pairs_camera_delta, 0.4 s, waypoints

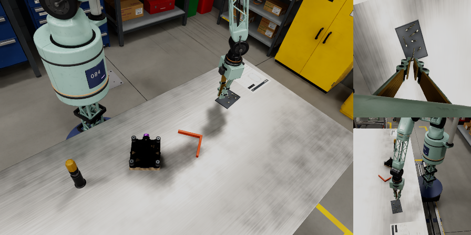R 268 -139 1384, -10 64 76, 35 74 -58, 11. Base. Camera 1011, 9 -64 -76

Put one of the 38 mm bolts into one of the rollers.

position x=-112 y=+36 z=-84 rotation rx=-9.0 ry=-8.6 rz=+4.4 grip=-11 | base forward=+0 left=+0 turn_left=+0.0
